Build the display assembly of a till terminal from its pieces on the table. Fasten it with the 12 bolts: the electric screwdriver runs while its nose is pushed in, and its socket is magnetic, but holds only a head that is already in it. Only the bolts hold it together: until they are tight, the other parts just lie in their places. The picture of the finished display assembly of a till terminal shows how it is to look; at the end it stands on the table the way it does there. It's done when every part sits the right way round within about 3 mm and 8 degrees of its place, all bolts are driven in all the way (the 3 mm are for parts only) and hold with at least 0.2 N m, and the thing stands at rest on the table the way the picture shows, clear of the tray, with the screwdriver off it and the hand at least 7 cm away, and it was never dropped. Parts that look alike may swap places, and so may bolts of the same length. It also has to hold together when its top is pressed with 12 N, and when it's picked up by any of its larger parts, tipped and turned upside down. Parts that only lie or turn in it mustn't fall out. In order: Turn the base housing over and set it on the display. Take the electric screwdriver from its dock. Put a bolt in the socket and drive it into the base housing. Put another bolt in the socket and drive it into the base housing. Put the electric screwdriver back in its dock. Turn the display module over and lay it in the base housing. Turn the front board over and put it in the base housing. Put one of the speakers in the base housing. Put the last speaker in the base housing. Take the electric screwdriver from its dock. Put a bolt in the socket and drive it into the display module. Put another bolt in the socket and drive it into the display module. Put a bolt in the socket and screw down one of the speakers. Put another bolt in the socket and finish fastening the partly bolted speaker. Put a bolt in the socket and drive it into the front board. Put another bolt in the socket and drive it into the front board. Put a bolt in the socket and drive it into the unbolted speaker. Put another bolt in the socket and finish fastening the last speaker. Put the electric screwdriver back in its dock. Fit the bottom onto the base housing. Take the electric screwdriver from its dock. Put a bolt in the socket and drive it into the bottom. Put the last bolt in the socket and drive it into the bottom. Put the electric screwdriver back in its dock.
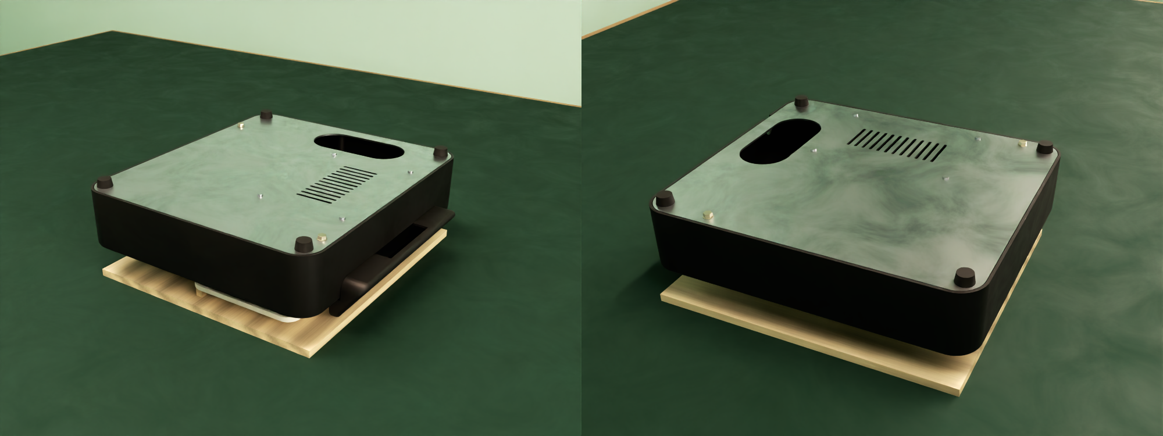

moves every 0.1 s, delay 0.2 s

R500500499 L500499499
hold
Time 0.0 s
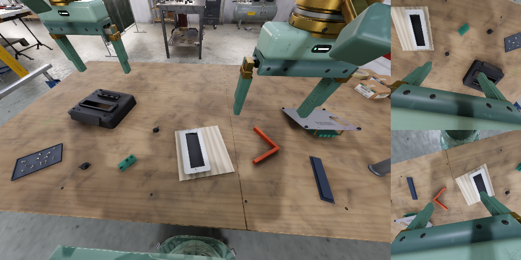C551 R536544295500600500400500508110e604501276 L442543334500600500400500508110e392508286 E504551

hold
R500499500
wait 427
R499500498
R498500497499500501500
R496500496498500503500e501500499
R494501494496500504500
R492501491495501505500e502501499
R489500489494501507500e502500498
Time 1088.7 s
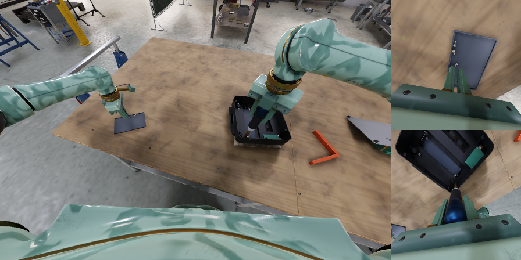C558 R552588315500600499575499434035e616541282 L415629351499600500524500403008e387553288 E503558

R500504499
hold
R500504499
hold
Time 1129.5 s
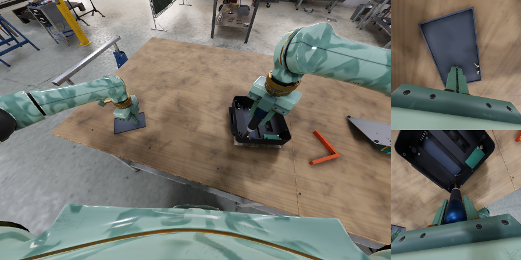C558 R552589315500600500575500434035e616538282 L428634345501600500519500598002e388556289 E503558

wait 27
L500497500e500495501
L501492500
L502483500501501500500
L504475500501503499500
L514472499503509497500
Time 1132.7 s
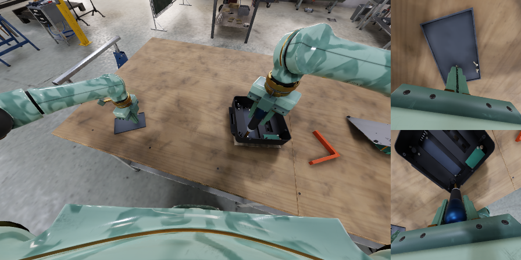C558 R552589315500600500575500434035e616539282 L428632345501600500519500598002e388554289 E503558

L526474497505515494500
L539482496508522491500
L549490496510528489500
L554494496513531488500
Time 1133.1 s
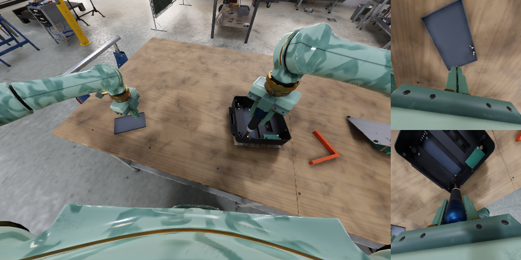C558 R552589315500600500575500434035e616539282 L436621344507600506535492593002e386551288 E503558

L555494497515532488500
L554495496517531489500
L554495494519530490500
L554494493521530491500e508514503
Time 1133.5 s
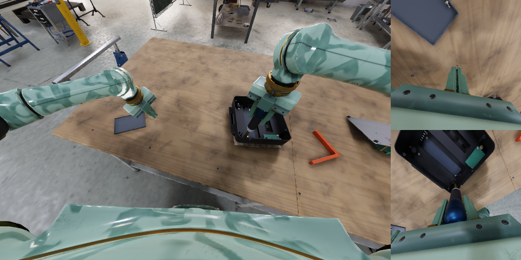C558 R552589315500600500575500434035e616539282 L458618343528595516569468565002e387555288 E503558

L555493493522529492500
L554491493524528493500
L553489493526526493500
L552491493527525494500
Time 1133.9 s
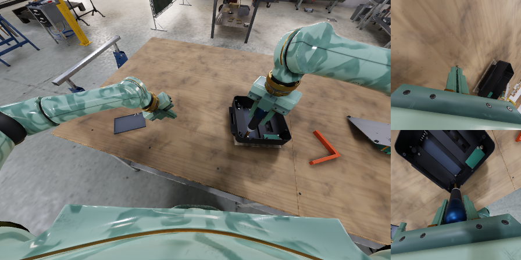C558 R552589315500600499575500434035e616538282 L481615339549583527582446518002e391560289 E503558

L552492494528524495500
L553492494530522496500
L553491493531520496500
L553490493532519497500
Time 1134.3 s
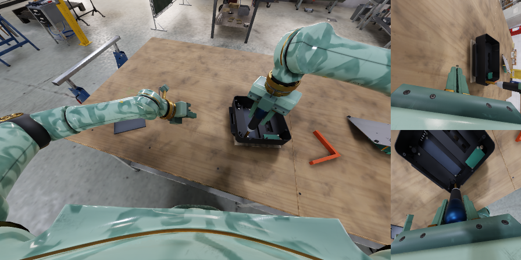C558 R552589315500600500575500434035e616538282 L503611337566566535575443466002e398568291 E503558

L554491493533517497500
L553494493534515498500
L551496493534513498500
L546500495529510498500
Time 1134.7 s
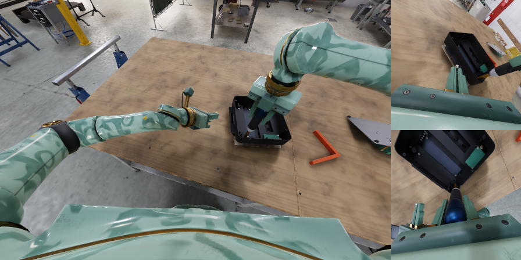C558 R552589315500600500575500434035e616538282 L526607334579545542558467426002e410578293 E503558

L540504497522507499500
L528510500514504499500
L518514502507502500500
L509513502
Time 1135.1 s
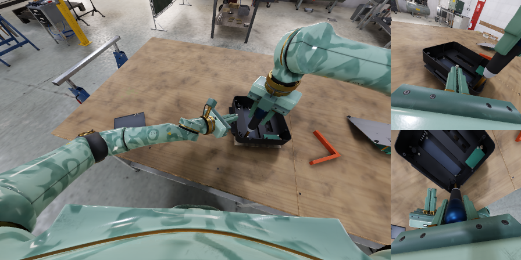C558 R552589315500600500575500434035e616538282 L544607332586526544546498411002e425588290 E503558

L503509501
L501504500
L500501500500500500500
hold
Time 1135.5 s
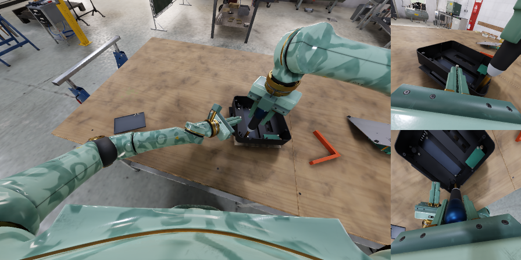C558 R552589315500600500575500434035e616538282 L548611332586525544545501411002e431591288 E503558

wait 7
L500502500
L500505500
L500506500
L500506500
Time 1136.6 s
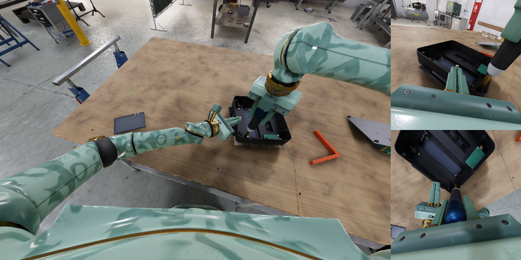C558 R552589315500600500575500434035e616538282 L548612332586525544545501411002e431591288 E503558

hold
L500505500
hold
L500504500
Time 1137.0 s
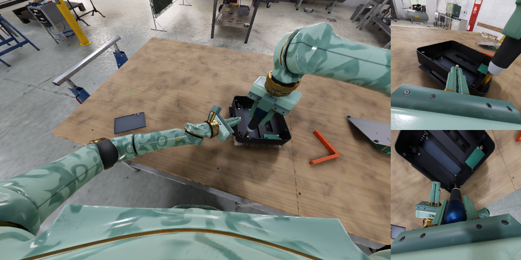C558 R552589315500600500575500434035e617538282 L548612333587523544545501411002e431593287 E503558

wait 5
Le499493505
hold
hold
hold
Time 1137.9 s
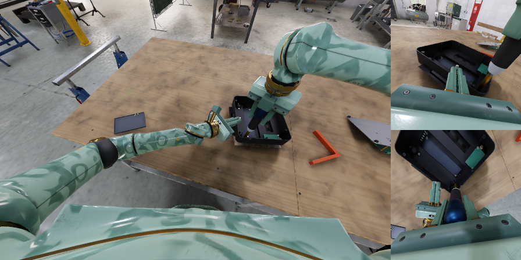C558 R552589315500600500575500434035e617539282 L548612333586523544545501411002e431592288 E503558

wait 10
R500504500
R500503499
R500501499
R500498499
R500495500
R500490500
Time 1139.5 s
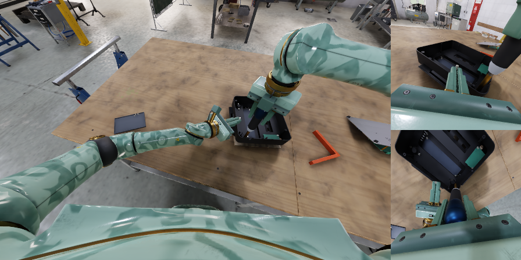C558 R552589315500600500575500434035e617538282 L548612333586524544545501411002e431591289 E503558

R500479500
R498471501 L498501499
R493467505 L495496498
R486466509 L490490495
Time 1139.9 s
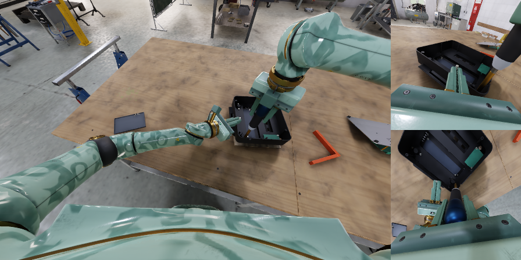C558 R552584315500600499575500434035e616535282 L548612332587524544545501411002e431591289 E503558

R475469513 L483486493
R467476517 L476490492500498500500
R463481520 L469501493500497499500
R464486520 L466510494500496499500
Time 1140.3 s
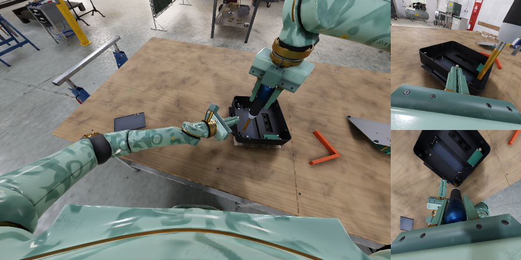C558 R546571318500600499575499434035e610526287 L544609331586525544546501411002e426589290 E503558

R470493517501500501500 L471514496500496500500
R478501513 L481514499500497500500
R488508507 L494510503500498500500
R495510503 L501505505
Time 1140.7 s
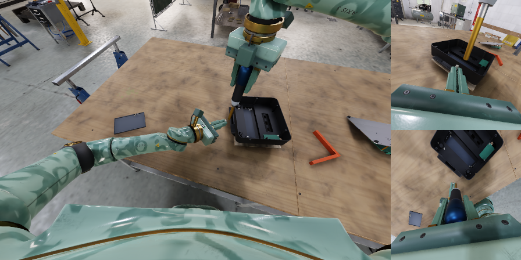C558 R532565327500600499575499434035e596521295 L531612328584525549550500414002e415591283 E503558

R499507500 L504501504
L503500502
R499500499 L502500501
hold
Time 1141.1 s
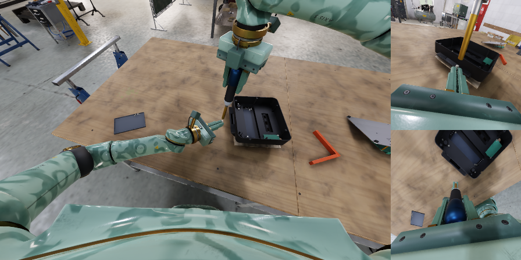C558 R528569329499600499575500434035e593523297 L529614330583525550552500414002e415593281 E503558

hold
hold
hold
hold
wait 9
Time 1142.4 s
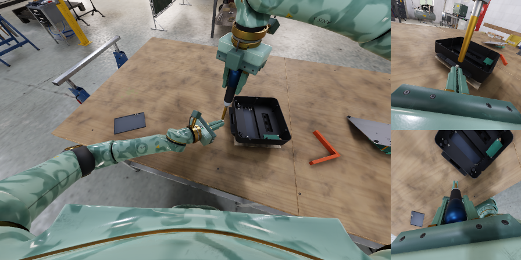C558 R528569329499600499575500434035e593524297 L530615330583525550552500414002e416593281 E503558

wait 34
R501501500
R503504500
R503506501
R503506501
R502505501
R501503500 L499499499
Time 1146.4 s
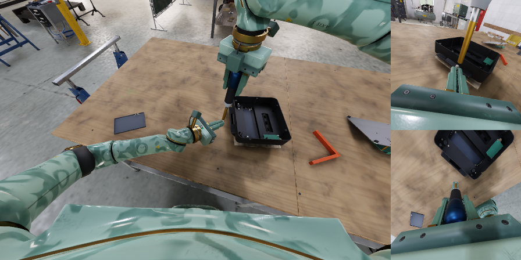C558 R529571329499600499575500434035e594525297 L530615330583525550552500414002e416593281 E503558

hold
hold
hold
hold
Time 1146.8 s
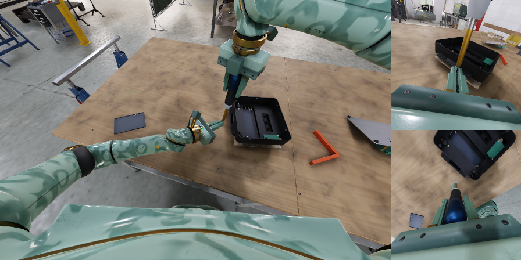C558 R530573330499600499575500434035e594527297 L530615330583525550552500414002e415593281 E503558

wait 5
R500499500
R500500501500501500500
R500500501500510500500
R500500500500524500500
R500499500500533500500
R499500499500535500500
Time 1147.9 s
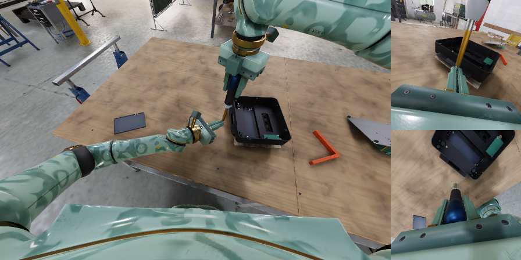C558 R530573330499600499568500427035e594526297 L530615330583525550552500414002e415593281 E503558

R499500499500535500500
R500500499500535500500
R500499499500535500500
R500499498500534500500
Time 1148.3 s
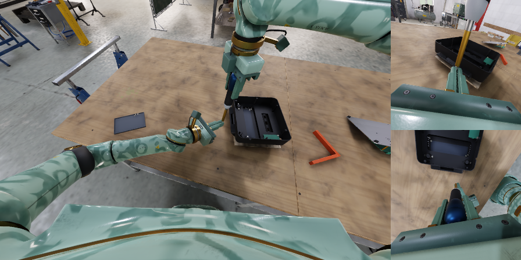C558 R529574330499600500523500403035e594521296 L530615330583525550552500414001e415593281 E503558

R500499498500534500500
R501499499500535500500 L500499500
R501498501499535500500
R500499501499535499500
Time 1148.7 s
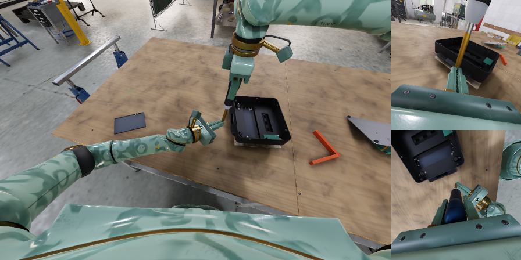C558 R530574330499600500472500404035e594516295 L530614330583524550552500414001e415593281 E503558

R499499500500535499500
R499499500500534499500
R501498499500524500500
R501498500500511500500
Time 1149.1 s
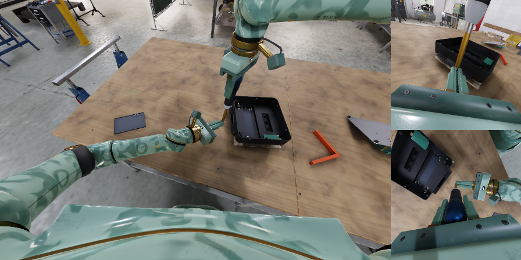C558 R530574331499600500428499431035e592511294 L530615331583525550552500414002e416593281 E503558

hold
hold
hold
R500499499
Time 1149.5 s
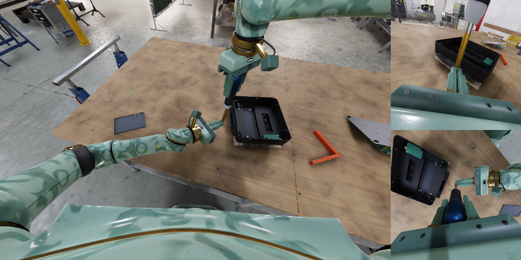C558 R530574331499600499418499443035e591509294 L530614331583525550552500414001e416593281 E503558

hold
hold
hold
hold
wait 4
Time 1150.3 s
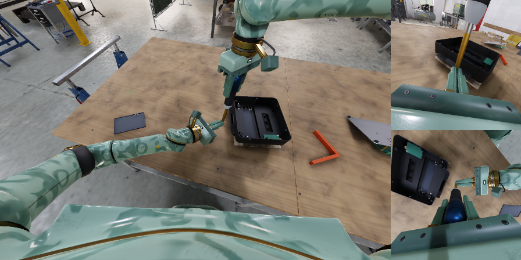C558 R530574331499600499418499443035e591509294 L530615331583525550552500414001e416593281 E503558

hold
hold
hold
R500498498501493500500
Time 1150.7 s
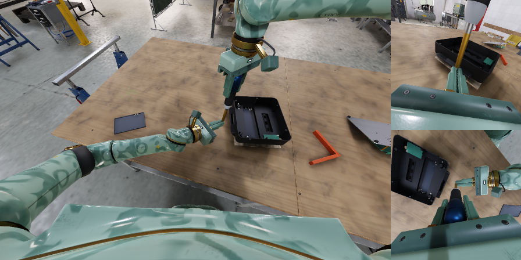C558 R530574331499600499418499443035e591509294 L530615331583525550552500414001e416593281 E503558

R500498497501480500500
R501499499500469500500
R501499499500465500500
R499499500500465499500
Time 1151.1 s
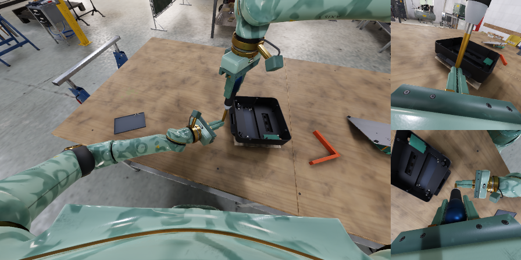C558 R530574331499600500430500428035e592510294 L530614331583524550552500414001e415593281 E503558

R499499499500465499500
R499499499500465500500
R499499499500466500500
R500499499500466500500
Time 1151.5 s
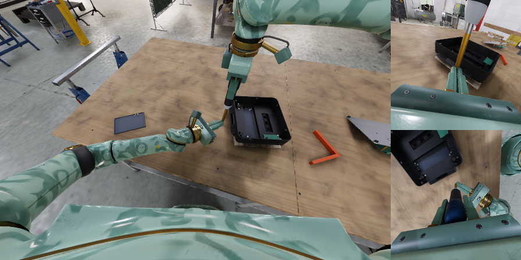C558 R530574331499600500476500403035e593515295 L530615331583525550552500415002e416593281 E503558

R499499498500465500500
R500499498500465500500 L500499499
R500499498500465500500
R500500498500465500500
